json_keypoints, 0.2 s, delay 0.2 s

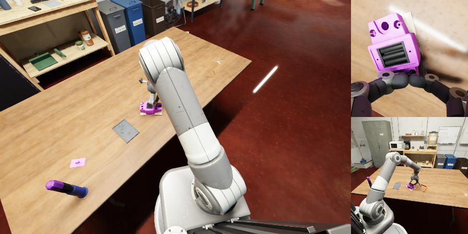R 633 148 60, -17 10 -98, 85 -49 -19, 0, tips 0 -13 158, 30 117 164, 0 8 160, -30 117 164. Base. Camera 11 143 774, 56 -11 -82, -19 -98 0
{"arm": {"points": [653.2, 136.7, 177.6, 624.6, 153.3, 61.8, 641.6, 143.5, 58.0], "thumb": [0.0, -12.7, 157.8], "index": [30.3, 116.8, 163.8], "middle": [0.0, 8.3, 159.7], "ring": [-30.3, 117.1, 163.6]}, "base": [0.0, 0.0, 0.000]}

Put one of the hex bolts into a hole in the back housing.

{"arm": {"points": [653.1, 136.8, 173.5, 624.7, 153.4, 57.7, 641.7, 143.6, 53.8], "thumb": [0.0, -11.8, 157.1], "index": [30.3, 120.8, 160.2], "middle": [0.0, 7.1, 158.9], "ring": [-30.3, 120.1, 160.4]}}
